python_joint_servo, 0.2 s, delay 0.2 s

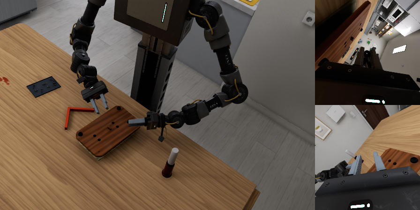R joints 10 16 -34 104 -23 -15 53, 521 10 198, 61 78 -16, 64 -60 -49, 34. L joints 13 45 -53 100 -3 14 145, 480 142 143, 55 -83 -12, 34 9 93, 20. Torso joints 834. Base. Camera 1307 457 1250, -66 -17 -73, -42 89 17
right.servo_j([0.182, 0.281, -0.586, 1.812, -0.394, -0.264, 0.921])
right.gripper.move(0.034)
left.servo_j([0.220, 0.778, -0.921, 1.742, -0.059, 0.249, 2.526])
left.gripper.move(0.020)
torso.move(0.834)
base.move(0.000, 0.000, 0.000)

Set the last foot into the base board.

right.servo_j([0.175, 0.233, -0.598, 1.716, -0.426, -0.040, 0.958])
right.gripper.move(0.040)
left.servo_j([0.311, 0.580, -0.887, 1.475, -0.142, 0.652, 2.729])
left.gripper.move(0.012)
base.move(0.000, 0.000, -0.001)
